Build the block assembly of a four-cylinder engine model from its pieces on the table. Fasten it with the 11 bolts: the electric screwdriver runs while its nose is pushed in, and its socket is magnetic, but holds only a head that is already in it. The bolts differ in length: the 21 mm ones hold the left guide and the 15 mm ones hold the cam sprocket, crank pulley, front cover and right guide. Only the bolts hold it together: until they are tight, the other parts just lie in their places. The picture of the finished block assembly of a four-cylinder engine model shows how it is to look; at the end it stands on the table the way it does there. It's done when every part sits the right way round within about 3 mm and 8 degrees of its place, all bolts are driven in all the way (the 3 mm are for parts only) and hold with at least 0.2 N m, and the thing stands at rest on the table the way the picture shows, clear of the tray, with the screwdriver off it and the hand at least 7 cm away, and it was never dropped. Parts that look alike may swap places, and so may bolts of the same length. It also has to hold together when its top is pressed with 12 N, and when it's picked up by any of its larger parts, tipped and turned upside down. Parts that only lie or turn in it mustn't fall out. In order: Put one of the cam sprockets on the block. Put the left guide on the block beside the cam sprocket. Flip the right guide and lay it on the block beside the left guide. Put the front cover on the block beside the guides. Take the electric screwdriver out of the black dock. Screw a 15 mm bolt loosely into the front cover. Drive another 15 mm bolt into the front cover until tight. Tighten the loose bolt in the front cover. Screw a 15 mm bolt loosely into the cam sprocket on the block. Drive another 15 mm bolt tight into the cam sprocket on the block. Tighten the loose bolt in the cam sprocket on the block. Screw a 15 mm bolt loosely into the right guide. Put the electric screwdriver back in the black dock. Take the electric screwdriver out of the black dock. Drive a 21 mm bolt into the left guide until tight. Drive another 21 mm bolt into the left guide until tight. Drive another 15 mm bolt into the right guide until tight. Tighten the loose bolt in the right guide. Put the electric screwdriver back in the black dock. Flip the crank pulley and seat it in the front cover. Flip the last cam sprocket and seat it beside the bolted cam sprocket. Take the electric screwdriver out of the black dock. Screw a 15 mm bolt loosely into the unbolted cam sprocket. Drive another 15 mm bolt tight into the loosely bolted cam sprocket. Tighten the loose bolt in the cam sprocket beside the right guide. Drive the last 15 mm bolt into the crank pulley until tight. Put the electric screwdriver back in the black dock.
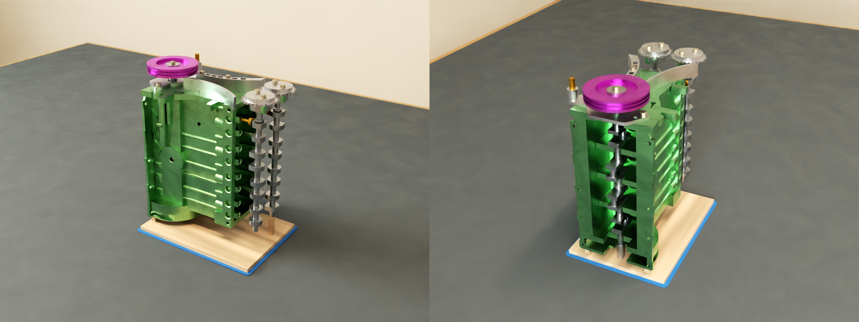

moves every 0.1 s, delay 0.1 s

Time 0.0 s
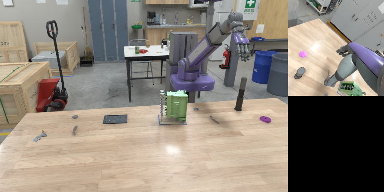C525 R639573539500600500511500401093t515490622i521603619m504605623r487605619l472601598e625539583

R499499500
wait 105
R499499501
R499496501
R499491501
R499485500
R499480500
R499475500e499475501
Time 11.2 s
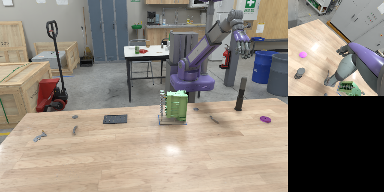C525 R639569539500600500511500401093t515490622i521603619m504605623r487605619l472601598e625536583

R499471500e499470502
R498467500e499466502
R498466500e499464502
R499464501e499461503
R499462500e499459503
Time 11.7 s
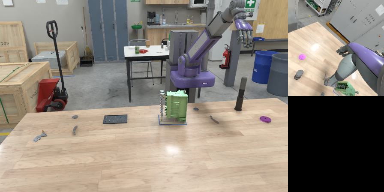C525 R639551539500600500511500401093t515490622i521603619m504605623r487605619l472601598e625519583

R499460500e499457503
R499459500e498456503
R499460500e498456504
R499461500e498456504
R499463500e498458505
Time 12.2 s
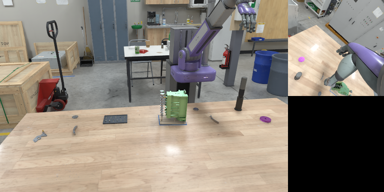C525 R639531539500600500511500401093t515490622i521603619m504605623r487605619l472601598e626499582

R499466500e498460505
R499469500e498463506
R499473500e497467506
R499477500e497470506
R499482500e497475506
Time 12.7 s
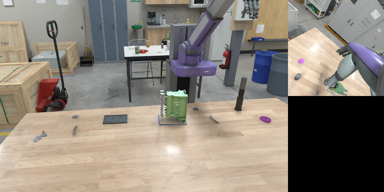C525 R639517539500600500511500401093t515490622i521603619m504605623r487605619l472601598e626484582

R499487500e497480506
R499492500e497486506
Re498491505
Re498494505
Re498495504
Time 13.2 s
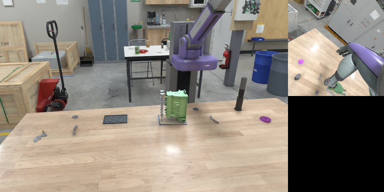C525 R639513539500600500511500401093t515490622i521603619m504605623r487605619l472601598e626480582

Re498495504
Re498494504
Re498495504
Re498495504
hold
R498496500
R498488500
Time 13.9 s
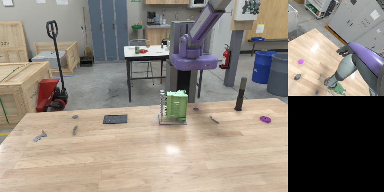C525 R639513539500600500511500401093t515490622i521603619m504605623r487605619l472601598e626480582

R499479501
R499474501
R499473500e499473501
R498477500e499475502
R498485500
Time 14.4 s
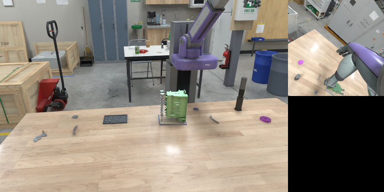C525 R639502539500600500511500401093t515490622i521603619m504605623r487605619l472601598e626469582

hold
hold
R499498501
hold
hold
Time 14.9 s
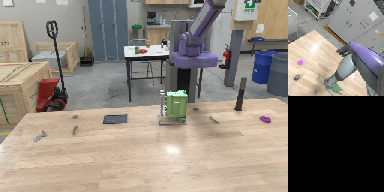C525 R639500539500600500511500401093t515490622i521603619m504605623r487605619l472601598e626468582

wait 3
R499496500
R499488500
R498481500
R498478501e499478501
R499481501e499481501
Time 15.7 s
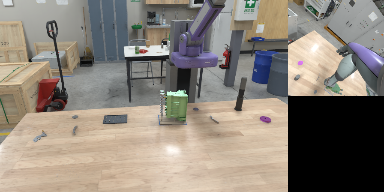C525 R639496539500600500511500401093t515490622i521603619m504605623r487605619l472601598e626464581

R499489501
hold
hold
hold
hold
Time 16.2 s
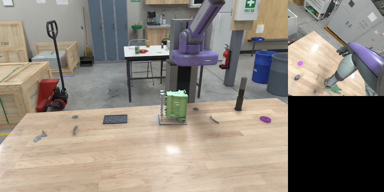C525 R639491539500600500511500401093t515490622i521603619m504605623r487605619l472601598e626460582

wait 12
B493500500
B479500500
R498498504 B465500499
B454500499
B449500499
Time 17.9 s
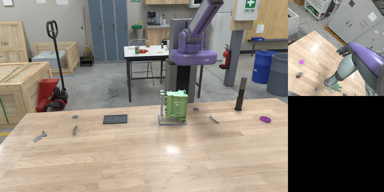C525 R637491550500600500511500401093t515490622i521603619m504605623r487605619l472601598e624459596

B450500499
B458500499
B470500500
B486500500
hold
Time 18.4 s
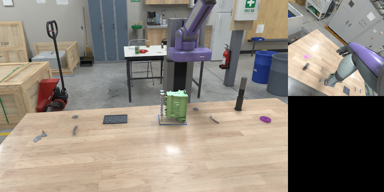C525 R635491573500600500511500401093t515490622i521603619m504605623r487605619l472601598e622460614

hold
hold
hold
hold
hold
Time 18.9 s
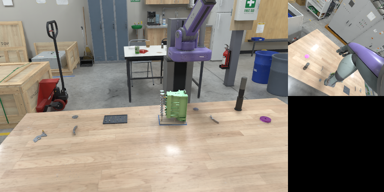C525 R635491572500600500511500401093t515490622i521603619m504605623r487605619l472601598e622460614

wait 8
Rm500499500
Ri498500500m500488501r500493502l500499501
Ri496500500m500458493r500469502l501484506
Ri495500500m501445481r502440484l505455503
Rm502450469r503438461l508440484
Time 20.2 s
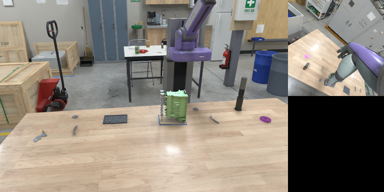C525 R635491572500600500511500401079t515490622i518603619m504565617r489571621l473582605e622460614

Rm502473475r501460458l508453470
Rr501486474l505476473
Rm501496493r501498492l503492484
Rm500498494r501499498l502498496
Rm500498495r501500498l502499497
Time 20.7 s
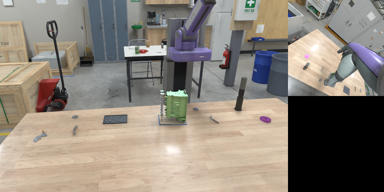C525 R635491572500600500511500401065t515490622i516603619m506537590r491532580l480533574e622460614

Rl502499497
hold
Rl501500498
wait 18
Rt500504500i499497501
Rt500508500i499494502
Rt500510500i500491503
Rt500510500i500490503
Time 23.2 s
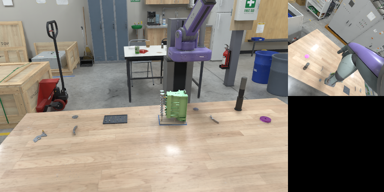C525 R635491572500600500511500401059t515494622i515600620m506536587r492532578l481532571e622460614

Rt500510496i500490497
Rt500511489i500490491
Rt500510487i500490485
Rt501509489i501490487
Ri501496493
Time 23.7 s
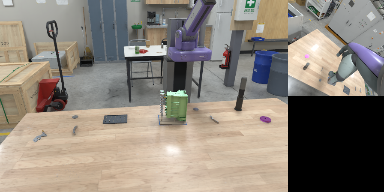C525 R635491572500600500511500401033t515512613i515583613m506536587r492532578l481532571e622460614

Rt501505497i501496497
Rt500503499i500499500
Rt500507498i501494498m500499497r500499497l501500497
Rt501513496i502488495m501498496r500499496l502499496
Rt500500499i500500499m500501501r500500501l501500501
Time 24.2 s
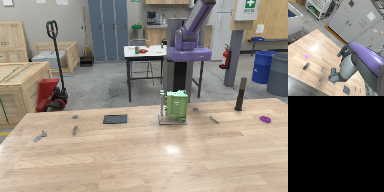C525 R635491572500600500511500401018t516522606i517574605m506535585r492531576l482532569e622460614

Ri499504501l500501502
hold
hold
hold
hold
hold
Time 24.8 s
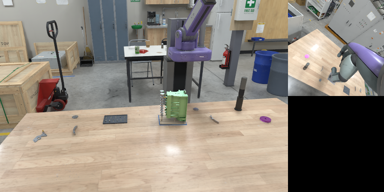C525 R635491572500600500511500401021t516520605i517576605m506537587r492532578l482533570e622460614

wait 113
R499506498
R500524489
R499543482
R495554481
R491549486
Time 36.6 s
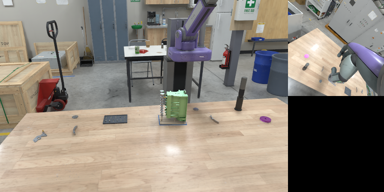C525 R634506566500600500511500401021t516520605i517576605m506537587r492532578l482533570e621473610

R493529493
hold
hold
R498499501
hold
hold
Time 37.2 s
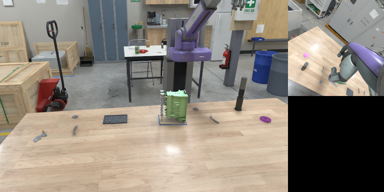C525 R633513564500600500511500401021t516520605i517576605m506537587r492532578l482533570e620479609

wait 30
R497507500501501500500
R494520498503502500500
R489533497505504500500
R485542497506506499500
R483548497507507500500
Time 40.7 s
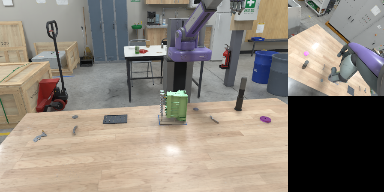C525 R630523563500600505507505400021t516520605i517576605m506537587r492532578l482533570e618488606

R481552498508508500500
R481553498508509501500
R479552498508510501500
R479551498507511502500
R479552499507511503500
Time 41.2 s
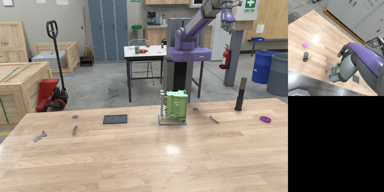C525 R621549562502598518492518402021t516520605i517576605m506537587r492532578l482533570e613509601

R481552499506511503500
R481553497505512503500
R481552496503512504500
R481551495502512505500
R480551496501512505500
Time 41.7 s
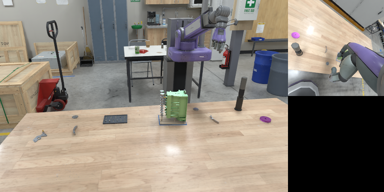C525 R612576561501596527471526408021t516520605i517576605m506537587r492532578l482533570e611530597

R480552496500511505500
R480552496499510505500
R481552497497510505500
R481551497496509506500
R480552497495509506500
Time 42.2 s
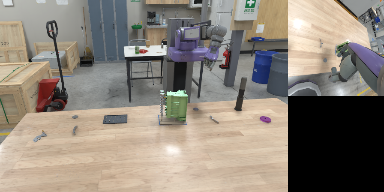C525 R602602559498596526453522415021t516520605i517576605m506537587r492532578l482533570e608552596

R479552496494508506500
R479551496494507506500
R480550496493506505500
R480550496492505505500
R480550497492504505500
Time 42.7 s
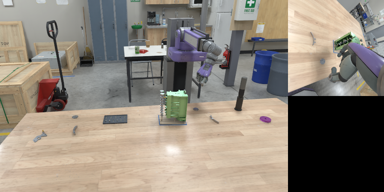C525 R593626557493598519441511420021t516520605i517576605m506537587r492532578l482533570e606570596

R481548497492502504500
R484543497493501503500
R487537498494501502500
R490531499495501502500
R493526500496501501500
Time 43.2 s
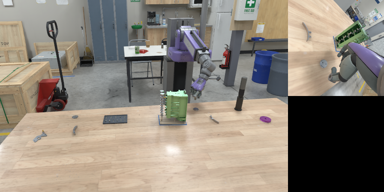C525 R585649555487599508438499422021t516520605i517576605m506537587r492532578l482533570e602592598

R495518500
R497508500499500500500
hold
hold
R500499500
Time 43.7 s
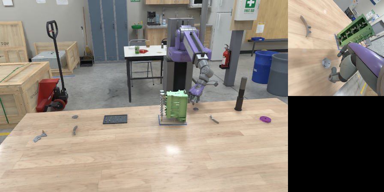C525 R582657554486599505437495422021t516520605i517576605m506537587r492532578l482533570e601599599

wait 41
R500501500
R502509499500504500500
R504517499500507500500
R503520499500506500500
R501518500
